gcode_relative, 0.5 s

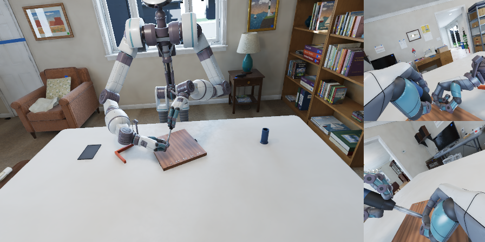R 583 22 69, -46 79 -41, 87 49 -3, 0, tips 24 50 133, 28 64 136, 9 55 85. L 539 58 180, 36 -29 -89, -92 2 -39, 21, tips 22 -37 153, 34 -79 154, 9 -78 155. Base. Camera 1546 199 760, -87 -7 -49, -4 100 -9

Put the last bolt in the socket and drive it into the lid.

T1 G91 G1 X-3.3 Y2.1 Z7.7
T2 G91 G1 X0.0 Y0.0 Z0.0 A0.0 B0.0 C0.0 S6.8
